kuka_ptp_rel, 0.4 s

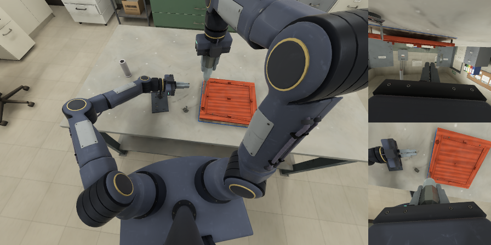R joints -52 26 -51 83 0 81 5, 461 -175 298, -1 0 -100, -2 -100 0, 34. L joints 24 85 55 73 6 41 76, 560 -109 95, -2 -98 -18, 100 -2 0, 2. Torso joints 456. Base. Camera 36 -10 689, 45 -7 -89, -16 -99 0

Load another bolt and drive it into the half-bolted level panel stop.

R: PTP_REL {A1 9.29, A2 13.90, A3 5.36, A4 -20.22, A5 7.17, A6 7.00, A7 0.36}
R: GRIP(1.0)
L: PTP_REL {A1 0.04, A2 -0.04, A3 0.01, A4 0.11, A5 0.00, A6 -0.06, A7 -0.01}
L: GRIP(0.0)
